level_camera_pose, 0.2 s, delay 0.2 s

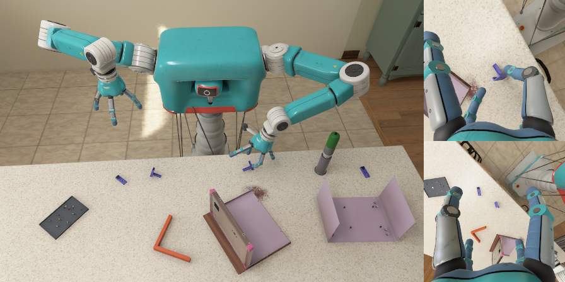R -323 761 806, 1 100 0, 100 -1 3, 126, tips 0 -73 123, 72 0 123, 0 72 123, -72 0 123. L 146 1017 780, -38 92 -10, -25 0 97, 49, tips 0 31 123, 96 0 108, 0 -32 123, -96 0 108. Base. Camera 1088, -1 76 65, 100 1 0
R419690451501600500600499503126t500500500i500500500m500500500r500500500 L537754445462592490475500597049t500500500i500500500m500500500r500500500 B500500500

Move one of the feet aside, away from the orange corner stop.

L536760445462592491477500597015t500483495i495500504m500522493r505500504
